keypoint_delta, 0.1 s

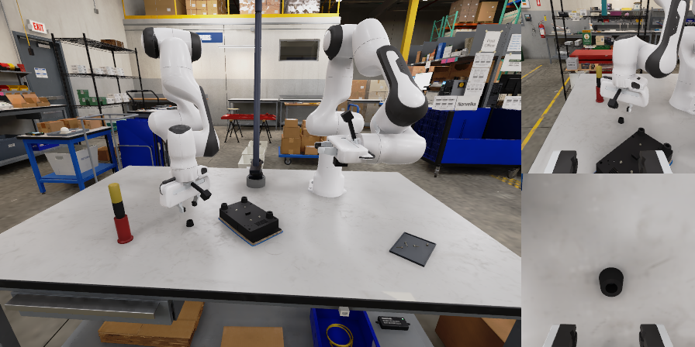R -259 407 779, 1 100 0, -54 0 -84, 44. L 178 167 691, -100 0 6, 6 0 100, 43. Camera 487, 0 34 94, 100 -1 0

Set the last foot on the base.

R495508499499500500498500501 L500500500500500500500500500
